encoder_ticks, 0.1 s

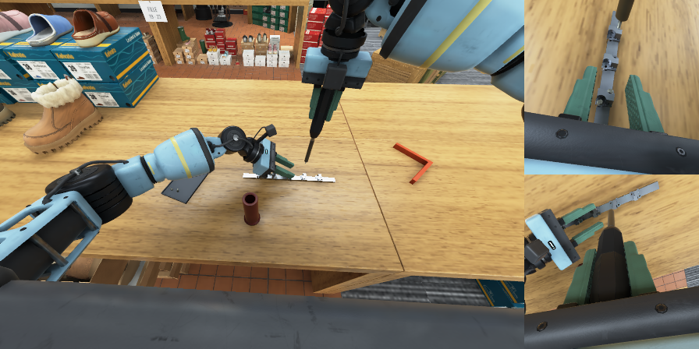R joints 132 22 -86 78 -80 101 67, 570 -113 1015, -2 1 -100, -17 -99 0, 27. L joints 94 20 -79 74 -67 45 -60, 566 -67 810, -1 -84 -54, -100 2 0, 32. Torso joints 366. Base. Camera 203 4 1259, 60 3 -80, 5 -100 0
3546,2301,1071,2934,1136,3196,2806,27,3117,2270,1155,2893,1281,2562,1370,32,366,0,0,2048

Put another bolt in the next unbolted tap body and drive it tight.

3519,2307,1061,2950,1118,3171,2811,0,3164,2251,1094,2885,1225,2576,1449,32,366,0,0,2048
